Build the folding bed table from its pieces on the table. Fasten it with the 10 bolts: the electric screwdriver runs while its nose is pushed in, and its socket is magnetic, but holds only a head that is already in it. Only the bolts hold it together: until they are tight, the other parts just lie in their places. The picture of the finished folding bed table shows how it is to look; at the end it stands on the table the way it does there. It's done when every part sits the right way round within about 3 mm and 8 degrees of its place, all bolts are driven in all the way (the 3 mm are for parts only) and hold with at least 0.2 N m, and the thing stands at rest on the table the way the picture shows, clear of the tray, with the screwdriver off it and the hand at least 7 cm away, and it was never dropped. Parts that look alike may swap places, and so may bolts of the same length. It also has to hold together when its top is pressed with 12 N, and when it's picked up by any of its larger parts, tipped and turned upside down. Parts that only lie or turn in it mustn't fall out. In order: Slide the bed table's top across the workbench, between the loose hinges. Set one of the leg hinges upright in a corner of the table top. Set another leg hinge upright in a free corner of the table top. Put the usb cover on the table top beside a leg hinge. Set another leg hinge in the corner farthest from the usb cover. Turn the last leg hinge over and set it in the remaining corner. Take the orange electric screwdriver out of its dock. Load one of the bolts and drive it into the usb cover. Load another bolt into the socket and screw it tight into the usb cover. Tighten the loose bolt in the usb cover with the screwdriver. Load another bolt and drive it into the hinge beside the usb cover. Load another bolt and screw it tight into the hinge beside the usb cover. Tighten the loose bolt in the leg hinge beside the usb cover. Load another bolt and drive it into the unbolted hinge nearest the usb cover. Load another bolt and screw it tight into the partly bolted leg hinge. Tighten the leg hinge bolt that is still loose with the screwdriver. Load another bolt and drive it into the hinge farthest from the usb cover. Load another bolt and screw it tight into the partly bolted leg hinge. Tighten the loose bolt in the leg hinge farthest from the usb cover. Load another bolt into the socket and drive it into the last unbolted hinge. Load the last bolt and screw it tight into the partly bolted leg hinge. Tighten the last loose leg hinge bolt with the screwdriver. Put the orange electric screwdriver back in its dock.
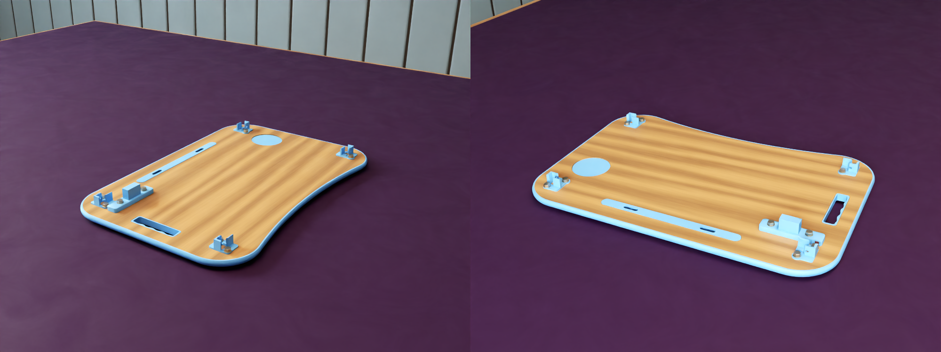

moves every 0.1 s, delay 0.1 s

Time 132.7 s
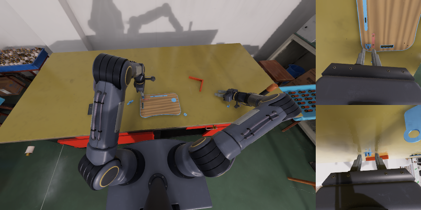C559 R622676384448556565422500438039e617590300 L470663372500600500495500400019e465556311

R503489495
R503484495499499499511
R502480494496499498500
R501479495493498495512
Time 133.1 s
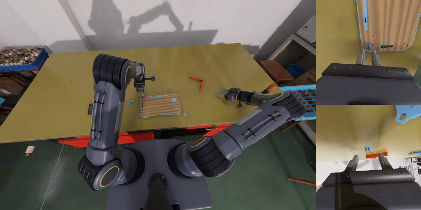C559 R624670382449558564422500437061e616585298 L470663372500600500495500400019e465556311

R499483497489495490500
R498490500484493485512
R497497501480492481500
R497500501478491478500
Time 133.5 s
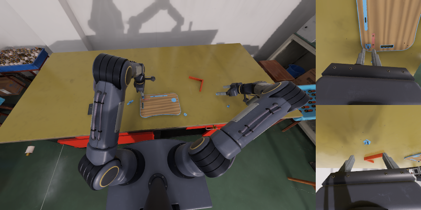C559 R624666382458580543428500430085e606575306 L470663372500600500495500400019e465556311

R499501500478491476500
R500501500478491475500
R500501500481493478500
R500500500486494481500
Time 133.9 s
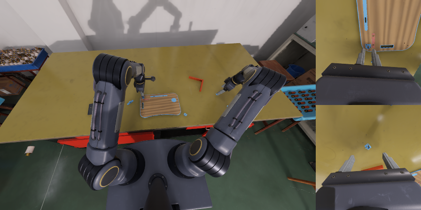C559 R624667382486598511437500422085e591573319 L470663372500600500495500400019e466555310

R500499499490495486500
R500499499494497491500
R500499500497499496500
hold
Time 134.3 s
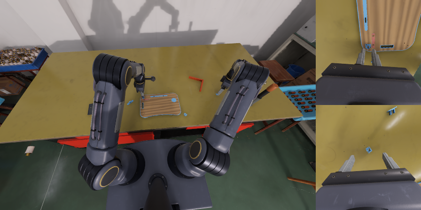C559 R624666383500600500441500419085e585573323 L470663372500600500495500400019e466555310

hold
hold
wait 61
R499499498500497500489
R499500498500491500500
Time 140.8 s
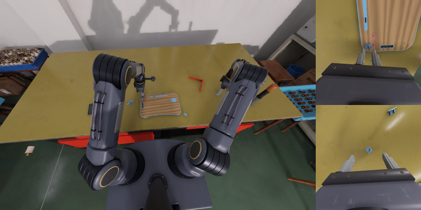C559 R624667383500600500442500419085e585573323 L470663372500600500495500400019e465555310

R499501499500484500484
R499502499500476500500
R499503499501470500489
R499503498501467500500
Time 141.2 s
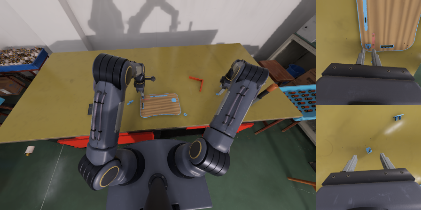C559 R624668382500600500468500405064e587574323 L470663372500600500495500400019e466555310

R499503498500467500495
R499503498500467500500
R499503499500468500495
R500502498500467500500
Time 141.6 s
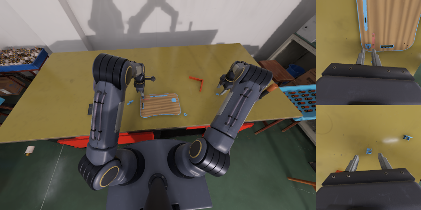C559 R624670382500600500518500402054e589574321 L470663372500600500495500400019e465555310

R500503498500467500495
R499503499500467500500
R499503499500466500496
R499503498501467500500
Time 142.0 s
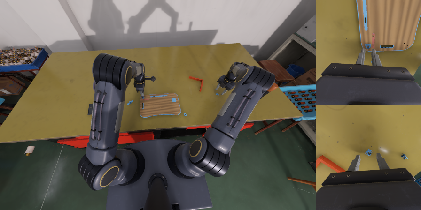C559 R624671382500600500563500423045e592576320 L470663372500600500495500400019e465555310

R499503498501468500500
R500502498500468499500
R500505498500472499500
R499509498500480500500
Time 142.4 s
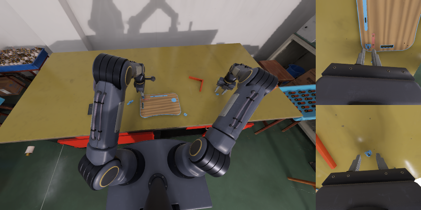C559 R624673382500600501592500462045e594577319 L470663372500600500495500400019e465555310

R499510499500488500500
R500508500500495500500
R500506499500498500461
hold
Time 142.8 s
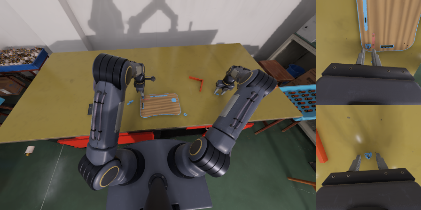C559 R624678382500600500597500477045e595579320 L470663372500600500495500400019e465555310

hold
hold
hold
hold
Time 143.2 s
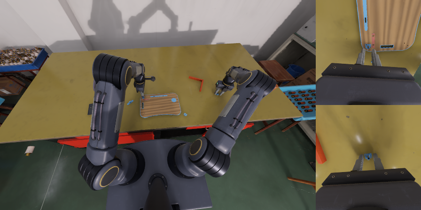C559 R624678382500600500597500477015e595579320 L470663372500600500495500400019e465555310

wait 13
L499499499500500500540
R499495499 L495500497500500500540
R499491499 L489500495500500500540
R498484499 L480501491500500500540
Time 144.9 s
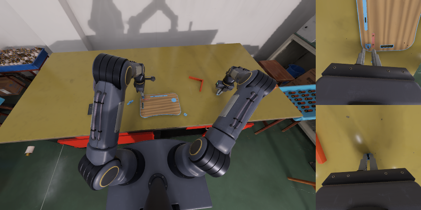C559 R624677382500600500597500477007e595578319 L468663371500600500495500400019e464555310

R496479498500499500500 L472502488501500500540
R488477498500494500500 L464503484500499500540
R478479498500488500500 L459504481500500500534
R466485497500481500500 L462504483
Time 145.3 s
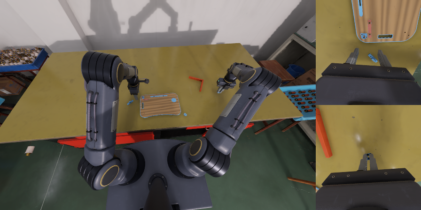C559 R621669381500600500599500483007e593572317 L456664366500600500496500400072e456551309

R455491496500475500500 L466503485
R449498496500472500500e490485496 L476502489
R445501497500470500500 L483501491
R446501498500470500500 L491500495
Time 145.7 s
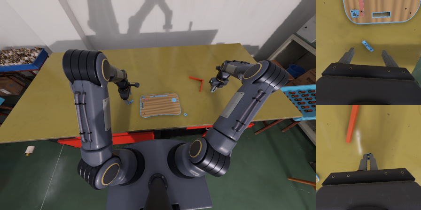C559 R601667380500600500598500522007e588564315 L443666361500600500495500400085e450549307

R446500497500470500500
R444500497500469501500
R445500497500469501500
R444499497500469500500
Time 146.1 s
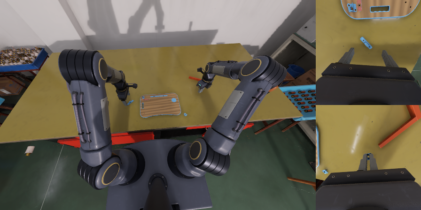C559 R577667379499600500577500564007e582561317 L441666360500600500495500400085e450549307

R445498497500470500500
R444499497500469500500
R445500497500470500500
R448499497500472500500
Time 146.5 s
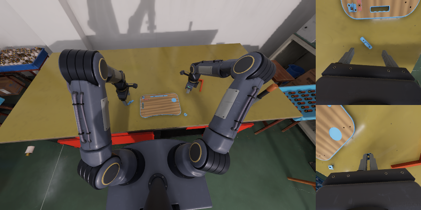C559 R553667378500600500540500592007e574561320 L442666360500600500495500400085e450549307

R454499496500476500500
R466498497500482500500
R478499497500488501500
R489499498500494501500
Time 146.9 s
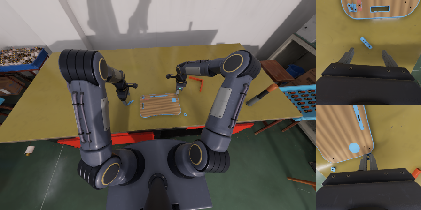C559 R535667377500600500508500600007e569562324 L442666360500600500495500400085e450549307

hold
R499499499
hold
hold
hold
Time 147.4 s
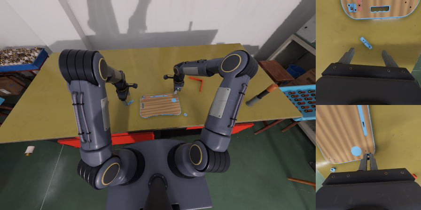C559 R533667377499600500505501600007e568562324 L442666360500600500495500400085e450549307

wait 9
R500504499
R500511499
R500516499
R499517499
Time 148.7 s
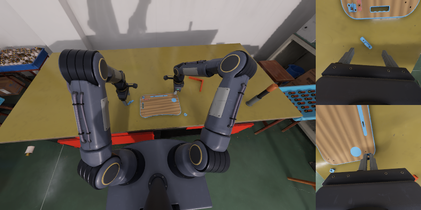C559 R533670377499600499505501600007e568564325 L442666360500600500495500400085e450549307

R499514498
R500508499501499499500
R500503499
R500500499500500500500
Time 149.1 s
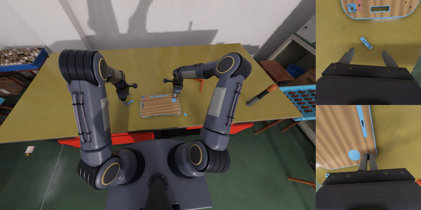C559 R533676377500600500504500600007e567566327 L442666360500600500495500400085e450549307

hold
R500500499
hold
R499500499500500500511
hold
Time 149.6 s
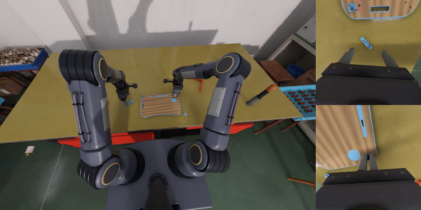C559 R533676377500600500505500600007e567566327 L442666360500600500495500400085e450549307

hold
hold
R500499499
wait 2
R500497499
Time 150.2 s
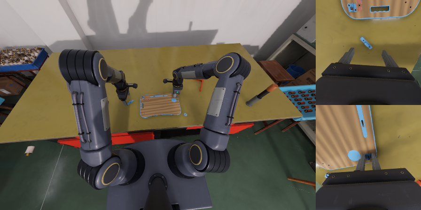C559 R533676377500600500505500600018e567566327 L442666360500600500495500400085e450549307

R500495499
R500490499e504498497
R500484499
R500480499
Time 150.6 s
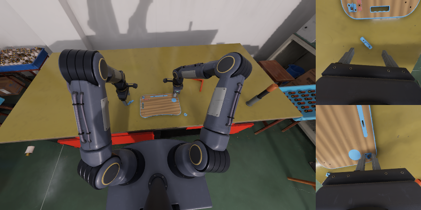C559 R533673377500600500504500600018e568564325 L442666360500600500495500400085e450549307

R500480499
R500483500
R500487499
R500491499
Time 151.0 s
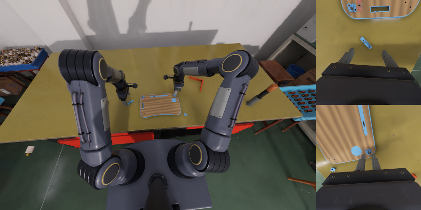C559 R533665377500600500505500600018e569561323 L442666360500600500495500400085e450549307

hold
hold
hold
hold
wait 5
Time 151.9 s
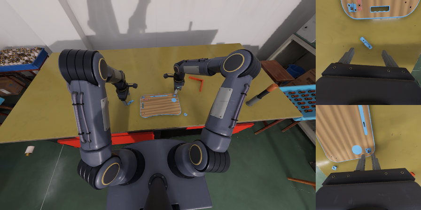C559 R533664377500600500505500600018e569561322 L442666360500600500495500400085e450549307

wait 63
L500500499500498499477
L500501499500493499500
L500503500500487500466
L501505501500480501500
L502507502500474500473
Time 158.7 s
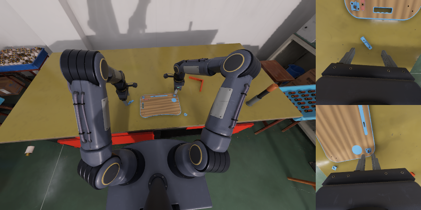C559 R533664377500600500505500600018e569561322 L442667360500600500510500400066e452551308

L503507501500471500500
L503508501500470500500
L502508501501471500500
L501509501501475500500
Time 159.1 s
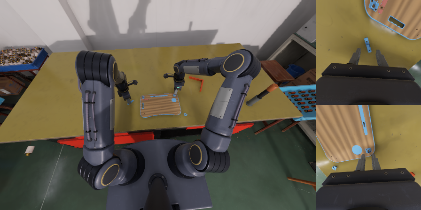C559 R533664377500600500505500600018e569561322 L443671361500600500551500414047e458554311

L502511500500484500500
L502511499500491500500
L500509499500496500500
L499506499500499500461
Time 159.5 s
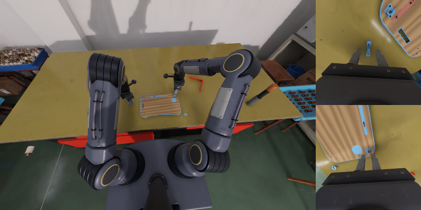C559 R533664377500600500505500600018e569561322 L443675361500600500569500428047e461557313

L500503499
hold
hold
hold
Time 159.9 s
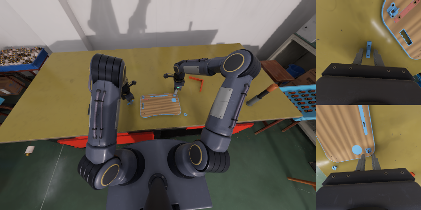C559 R533664377500600500505500600018e569561322 L443677361500600500570500428017e461558314

hold
L500500499500500500497
hold
hold
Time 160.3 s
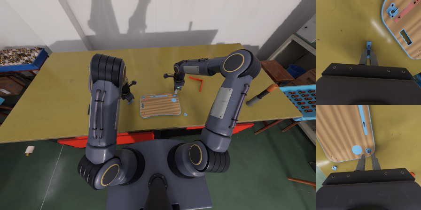C559 R533664377500600500505500600018e569561322 L443677361500600500569500428007e461558314

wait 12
R500499499500500500515
R504499498500501500500 L499496499
R510499497500502500523 L500492499
R519499494500503500500 L500487499501501500500
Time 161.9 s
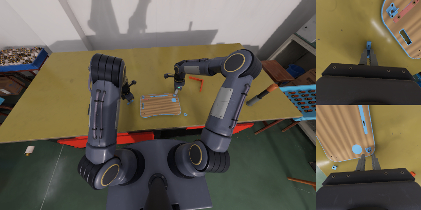C559 R535664376500600500506500600019e570560322 L444675361500600500569500428007e461557313

R529500491500505500529 L501482499500503500500
R538500489501507500500 L502480500500507500500
R546500488500509500508 L503480501500514500500
R549500486500509500500 L505486500500521500500
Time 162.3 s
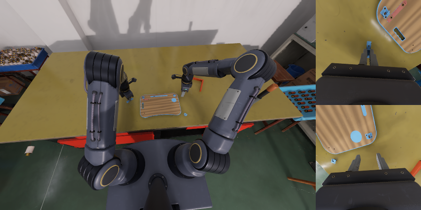C559 R551664372500600500516500599056e577557316 L444667362500600500561500420007e460552309

R550500485500509500507 L508492501500528500500
R549500486500509500500 L509497501500532500500
R549500486500509500508 L509499501500533500500
R550501485500509500500 L509500502500534500500
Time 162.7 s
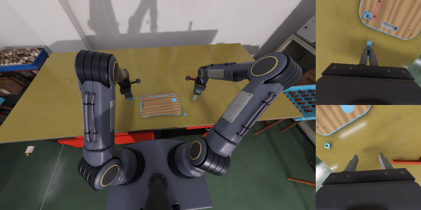C559 R573664366499600500530500595071e586555307 L448665362500600500518500402007e457551308

R550500486500509499507 L510500502500534499500
R551500487500509499500 L510500501500534499500
R550501486500509500507 L509499500500534500500
R550501486500509500500 L509499501500534500500
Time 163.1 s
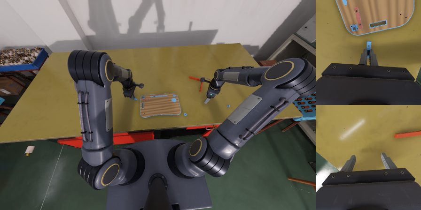C559 R596665360499600500543500591085e593555301 L453666363500600500466500406007e453551308

R551501487500509500500 L509499502500534500500
R552502488500510500500 L509499502500534500500
R551502488500509499500 L509499501500534500500
R545501489500508499500 L509499500500534499500
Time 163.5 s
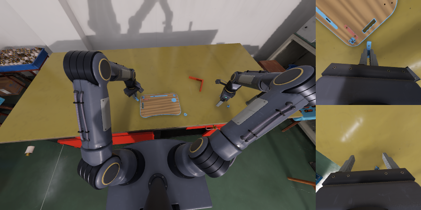C559 R619666355500600500555500584085e600558297 L457665365500600500423500436007e450551309

R539500490500507500500 L509499500500534499500
R530500492500506500500 L509499501500534500500
R520499494e509506496 L509500502500534500500
R510499496500502499500 L508500502500534500500
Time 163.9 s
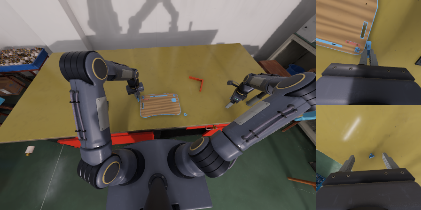C559 R632667352499600500562501579085e604561295 L462666365500600499401500483007e446552311

L509499501500534499500
L510499500500534499500
L510499500501534500500
L509499501501534500500
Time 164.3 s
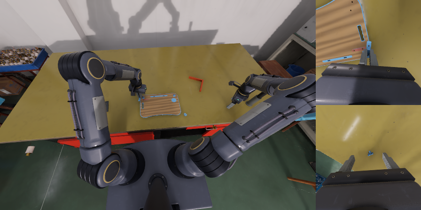C559 R633667352500600500563500578085e605562295 L466666366501600500406501535007e443554312

L509499501500534500500
L509499501500534500500
L510499501500534500500
L510499501500534500500
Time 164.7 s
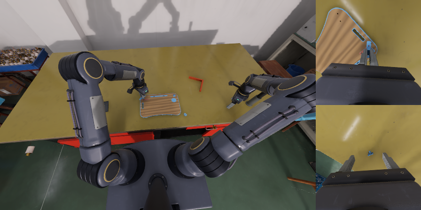C559 R633667352500600500563500578085e605562295 L471665367500600499437501577007e441556314

L509499501500534500500
L508499501500532500500
L507499501500528500500
L505499500500521500500
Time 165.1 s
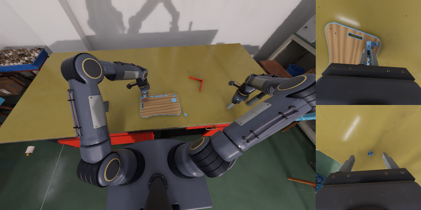C559 R633667352500600500563500578085e604562295 L475665367500600499479501598007e439559316

L503499500500514499500
L501499499500507499500
L500499499
hold
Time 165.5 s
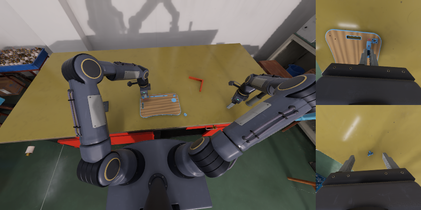C559 R633667352500600500563500578085e604562295 L476665367501600499492501600007e438560317

hold
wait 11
L499504499
L499511498
L498517498
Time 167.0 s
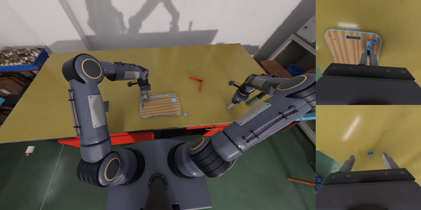C559 R633667352500600500563500578085e604562295 L476667367501600499492501600007e439561317

L498518499
L499515499
L500510499
L500504500
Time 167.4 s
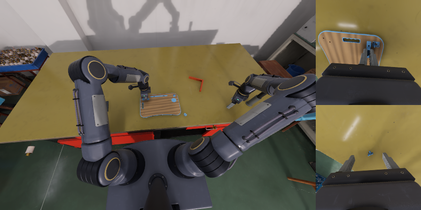C559 R633667352500600500563500578085e604562295 L475674367501600499492501600007e439564320

L499502500
hold
L499501499
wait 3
L499501498
